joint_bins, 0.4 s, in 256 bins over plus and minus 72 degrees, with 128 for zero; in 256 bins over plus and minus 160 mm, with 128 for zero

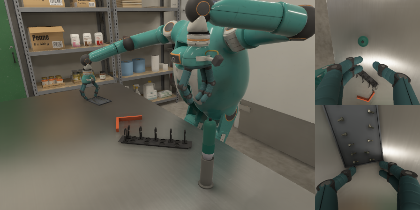R joints 50 70 -49 59 84 -74 -10, 480 -557 780, 1 -1 -100, 99 14 0, 53, tips 0 -35 145, 12 35 146, -12 34 147. L joints 69 93 -47 100 -79 97 26, 424 432 1041, 0 0 -100, 100 0 0, 22, tips 0 20 145, 12 -19 147, -12 -18 146. Torso joints 473. Base. Camera 835 908 1259, -48 -80 -36, -86 52 -2

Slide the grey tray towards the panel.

123 133 129 151 125 129 146 107 128 128 128 128 127 129 128 128 128 128 128 128 128 128 128 128 44 128 128 128 128 128 128 128 128 128 128 128 128 128
